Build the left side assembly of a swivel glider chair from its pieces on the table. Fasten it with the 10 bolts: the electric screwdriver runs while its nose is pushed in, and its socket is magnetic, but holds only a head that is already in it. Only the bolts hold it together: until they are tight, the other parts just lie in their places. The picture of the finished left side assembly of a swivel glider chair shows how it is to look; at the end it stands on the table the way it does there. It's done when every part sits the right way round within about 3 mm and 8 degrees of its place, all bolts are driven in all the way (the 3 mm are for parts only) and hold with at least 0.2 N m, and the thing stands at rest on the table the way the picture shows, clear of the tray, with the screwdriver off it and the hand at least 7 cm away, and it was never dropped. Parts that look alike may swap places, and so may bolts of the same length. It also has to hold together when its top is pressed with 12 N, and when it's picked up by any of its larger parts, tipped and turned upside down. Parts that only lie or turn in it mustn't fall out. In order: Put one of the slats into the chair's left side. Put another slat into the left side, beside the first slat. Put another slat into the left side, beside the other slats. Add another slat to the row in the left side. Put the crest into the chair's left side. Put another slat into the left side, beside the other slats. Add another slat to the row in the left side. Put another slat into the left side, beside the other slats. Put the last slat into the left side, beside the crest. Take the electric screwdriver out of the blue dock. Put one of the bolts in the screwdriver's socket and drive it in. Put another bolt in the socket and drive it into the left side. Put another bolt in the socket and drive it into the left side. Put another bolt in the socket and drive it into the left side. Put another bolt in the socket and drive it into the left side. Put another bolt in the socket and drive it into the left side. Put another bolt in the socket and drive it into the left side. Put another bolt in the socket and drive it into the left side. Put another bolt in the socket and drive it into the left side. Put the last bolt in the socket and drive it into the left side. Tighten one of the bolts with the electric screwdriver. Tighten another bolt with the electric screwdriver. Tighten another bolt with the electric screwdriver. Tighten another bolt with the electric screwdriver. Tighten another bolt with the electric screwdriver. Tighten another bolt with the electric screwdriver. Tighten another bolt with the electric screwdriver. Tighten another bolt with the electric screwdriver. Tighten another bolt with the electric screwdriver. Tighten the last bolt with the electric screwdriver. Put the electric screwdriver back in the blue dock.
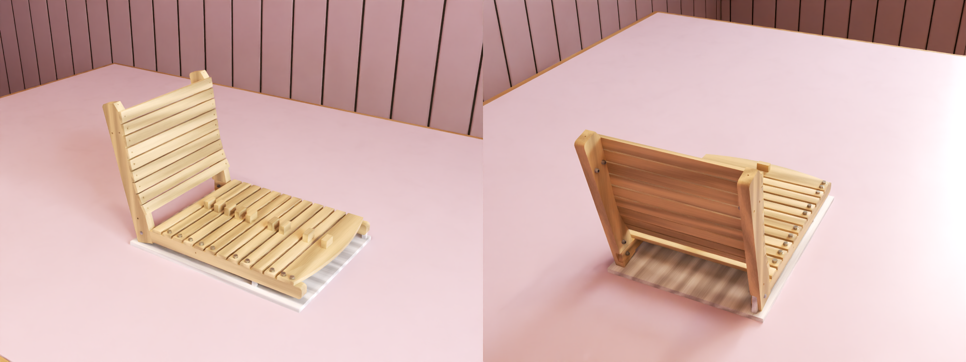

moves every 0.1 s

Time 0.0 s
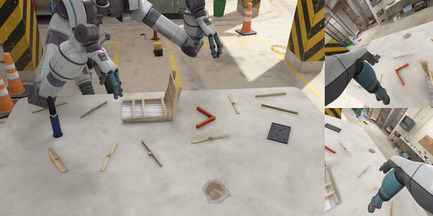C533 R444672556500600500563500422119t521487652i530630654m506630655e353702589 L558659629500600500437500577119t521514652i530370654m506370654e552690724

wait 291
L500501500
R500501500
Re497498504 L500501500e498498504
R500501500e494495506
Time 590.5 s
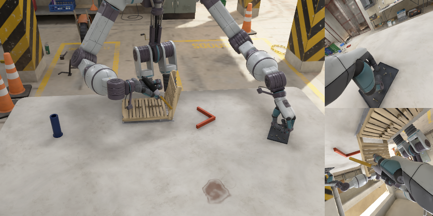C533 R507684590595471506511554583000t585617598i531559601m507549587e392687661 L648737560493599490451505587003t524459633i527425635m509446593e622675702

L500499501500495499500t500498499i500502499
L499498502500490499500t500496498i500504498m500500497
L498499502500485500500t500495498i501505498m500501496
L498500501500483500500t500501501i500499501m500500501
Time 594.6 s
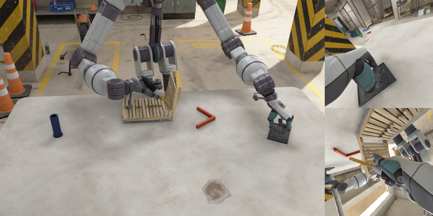C533 R507684590595471506511554583000t585617598i531559601m507549587e392687661 L645737557498599488419505558000t524451633i528435635m509446584e609681695

hold
hold
L500500500
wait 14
R499497501 L497498501500501500500
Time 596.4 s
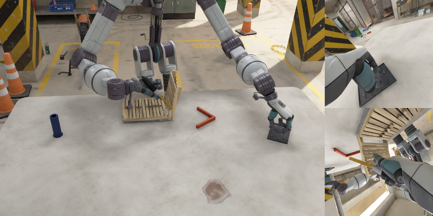C533 R507684590595471506511554583000t585617598i531559601m507549587e392687661 L645736557498599488419505558000t524451633i528435635m509446584e609681694

R495490502 L490494502500502501500
R492486503 L480491504499504503500
R494494502499500500500 L469490505499507506500e503504513
R499505500 L460493507500510508500
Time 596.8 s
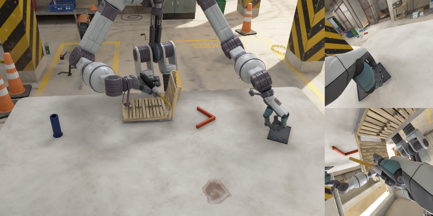C533 R504680591595471506511555583000t585617598i531559601m507549587e390685661 L636733559493599488423503563000t524451633i528435635m509446584e610682698

R504510497 L457495506500512510500
R506509495 L455497505499514511500
R504505497 L455497504499514512500
L455497504499514512500
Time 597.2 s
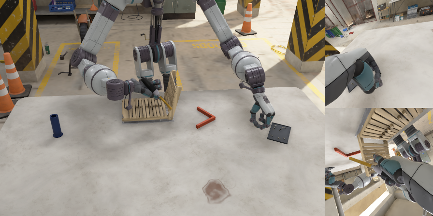C533 R506684590595470507511555583000t585617598i531559601m507549587e392686661 L617731561477597490436493577000t524451633i528435635m509446584e609685703

L457497503499514512500
L459499503499515512500
R500500500 L460498503499515512500
L460498503499514512500
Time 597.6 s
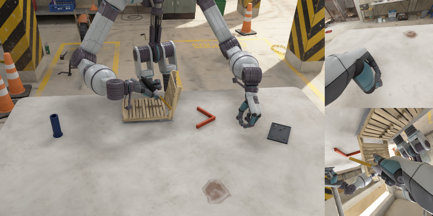C533 R506684590595470507511555583000t585617598i531559601m507549587e392686661 L598730563460592495456486589000t524451633i528435635m509446584e608686704

L461498502499514512500e498499496
L463499501499514512500
L463498502499514512500
L462499503499514512500
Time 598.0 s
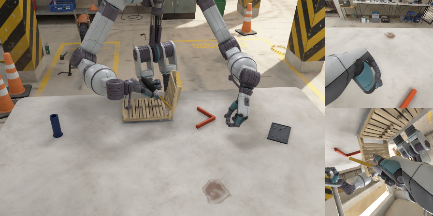C533 R506684590595470507511555583000t585617598i531559601m507549587e392686661 L581729564446584504478481596000t524451633i528435635m509446584e606686702

L462499502499514512500
L461499502499514512500
L459498502500514512500
L458497503500514512500
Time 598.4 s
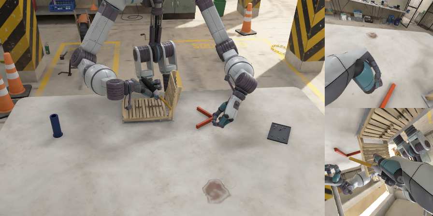C533 R506684590595470507511555583000t585617598i531559601m507549587e392686661 L563728566434574515502481598000t524451633i528435635m509446584e601687697

L456496503499514511500
L454497503499514511500
L451496504499514511500
L450496505499513511500t500496498
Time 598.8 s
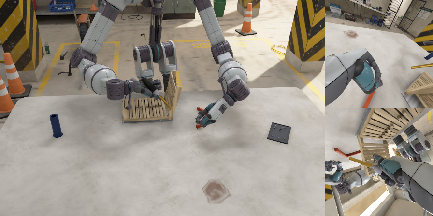C533 R506684590595470507511555583000t585617598i531559601m507549587e392686661 L543726568428563529525484596000t524451633i528435635m509446584e592688690

L454497505499511509500i501504498m500499498
L460496505500509507500t501495497m500499497
L467494505500506505500i501505498m500499497
L474493505500503503500m500500497
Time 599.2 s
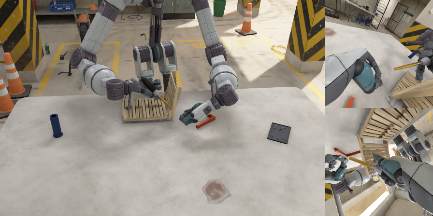C533 R506684590595470506511555583000t585617598i531559601m507549587e392686661 L525723571426555539539489591000t524451633i528435635m509445581e583689686

L481493505m500500498
L487493504t501494497
L493495503
L496498502m500500499
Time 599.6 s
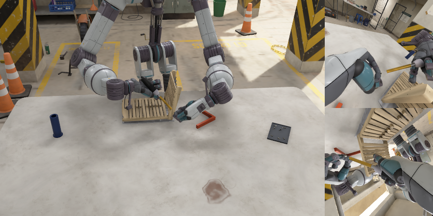C533 R506684590595470507511555583000t585617598i531559601m507549587e392686661 L519721573426555539540489591000t524451633i528436635m509445579e581690687

L498498501
L498498501
hold
hold
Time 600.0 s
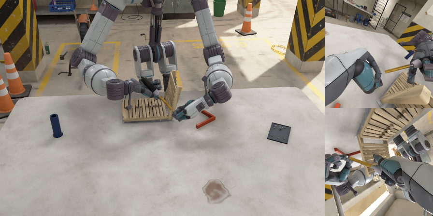C533 R506684590595470506511555583000t585617598i531559601m507549587e392686661 L518720573426554539540489591000t524451633i528436635m509445579e581691688

hold
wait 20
Li501504498
hold
hold
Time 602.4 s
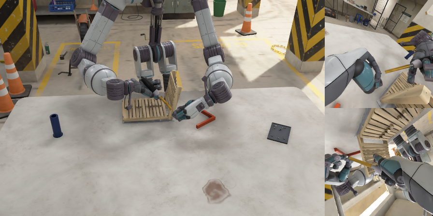C533 R506684590595470507511555583000t585617598i531559601m507549587e392686661 L518720573426554539540489591000t524451633i528436635m509445579e581691688

hold
Li500504498
hold
hold
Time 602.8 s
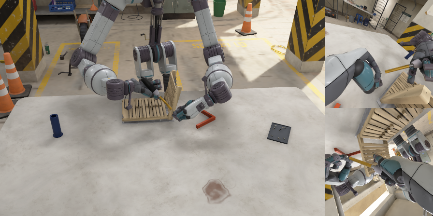C533 R506684590595470506511555583000t585617598i531559601m507549587e392686661 L518720573426554539540489591000t524451633i528436636m509445579e581691688

hold
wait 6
L498497501502499501500
L496495502503499501500
L496495502502499501500
